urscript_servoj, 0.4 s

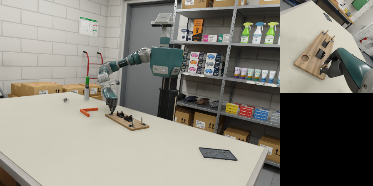R joints 50 51 -68 102 87 -50 -36, 485 -84 49, 2 6 -100, 27 96 6, 2, tips 15 34 125, 16 58 126, 6 44 65, -10 42 57, -21 41 52. Torso joints 680. Base. Camera 1478 867 420, -79 -59 -18, -61 79 9
servoj([0.8675, 0.8952, -1.1914, 1.7833, 1.5141, -0.8675, -0.6369])
rq_move(249)
set_thumb([0.015, 0.034, 0.125])
set_index([0.016, 0.058, 0.126])
set_middle([0.006, 0.044, 0.065])
set_ring([-0.010, 0.042, 0.057])
set_little([-0.021, 0.041, 0.052])
set_torso([0.680])
set_base([0.000, 0.000, 0.0000])

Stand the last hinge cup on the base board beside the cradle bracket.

servoj([0.8906, 0.9080, -1.1780, 1.8120, 1.5215, -0.8951, -0.6098])
rq_move(231)
set_thumb([0.015, 0.029, 0.125])
set_index([0.015, 0.064, 0.126])
set_middle([0.006, 0.044, 0.070])
set_ring([-0.010, 0.040, 0.064])
set_little([-0.021, 0.039, 0.058])
